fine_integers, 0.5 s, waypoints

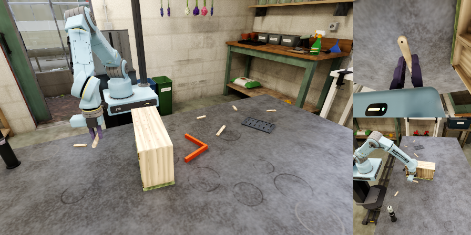R 606 -165 125, 1 0 -100, 27 96 0, 13. Base. Camera 1273 -123 521, -81 34 -48, 40 92 -2
60554,-16492,12534,4216,31041,-33,1320,0,0,0

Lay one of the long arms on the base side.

60610,-9457,20682,6957,30600,27,972,-1,2,0
